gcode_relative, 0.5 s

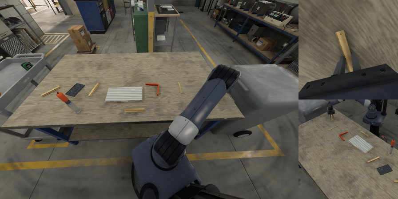R 280 -571 16, 0 1 -100, -62 79 1, 21. Base. Camera 8 120 688, 55 -25 -80, -42 -91 0

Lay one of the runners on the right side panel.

G91 G1 X22.1 Y41.0 Z30.8 A0.1 B0.0 C13.5 S0.0
